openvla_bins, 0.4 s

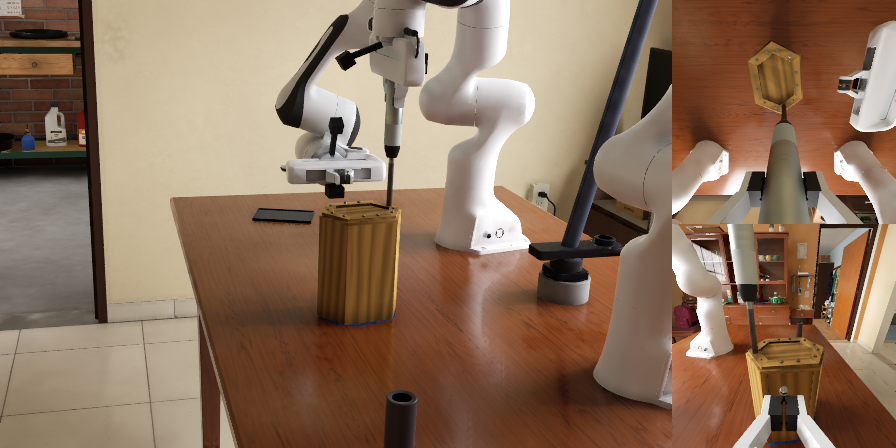R 15 -88 1678, 26 30 -92, -97 5 -26, 2. L 104 -222 1525, -4 96 29, -25 -29 92, 31. Camera 626, 3 -96 -29

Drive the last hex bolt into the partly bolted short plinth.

129 128 126 128 128 128 14 128 128 128 128 128 128 69
